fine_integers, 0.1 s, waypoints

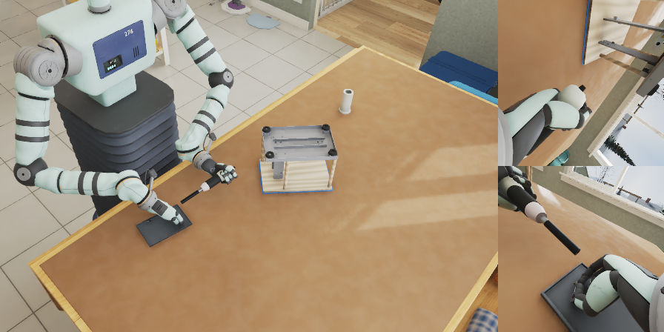R 444 -160 759, 1 37 -93, 100 1 1, 0, tips 16 34 88, 16 45 90, 6 36 55. L 524 17 869, 87 -14 48, -49 -7 87, 0, tips 31 -55 86, 16 -29 60, 5 -28 60. Base. Camera 1162 -675 1892, -44 54 -72, 77 64 1
44407,-15961,75856,-20073,-20238,-4037,0,1572,3358,8822,1598,4505,8960,572,3633,5508,52442,1684,86866,9495,6930,13987,0,3057,-5455,8566,1637,-2950,6038,469,-2847,5957,0,0,0

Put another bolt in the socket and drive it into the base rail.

44296,-15968,75582,-19941,-20248,-3980,15,1527,3582,8778,1614,4232,8927,569,3629,5402,52486,1623,86895,9562,6892,14008,0,2827,-6337,7976,1764,-3826,4084,490,-3941,4742,-8,-61,-2
